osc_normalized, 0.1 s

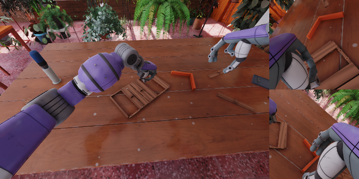R 485 -299 253, 0 0 -100, 98 21 0, 48, tips 15 15 124, 24 78 125, 6 78 125, -10 40 66. L 582 -78 77, 4 -6 -100, -59 81 -7, 0, tips 18 -41 105, 19 -53 107, 7 -45 63, -10 -43 56. Base. Head -1 50. Camera 183 0 478, 64 -1 -77, -1 -100 0

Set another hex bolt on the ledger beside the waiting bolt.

[0.000, 0.000, 0.000, 0.000, 0.000, 0.000, 0.01, 0.000, 0.000, 0.000, 0.000, 0.000, 0.000, 0.000, 0.000, 0.000, 0.000, 0.000, 0.000, 0.000, 0.000, 0.000, 0.000, 0.000, 0.000, 1.00, 0.000, 0.000, 0.000, 0.000, 0.000, 0.000, 0.000, 0.000, 0.000, 0.000, 0.000, 0.000, -0.023, 0.058, 0.020, 0.000, 0.000]
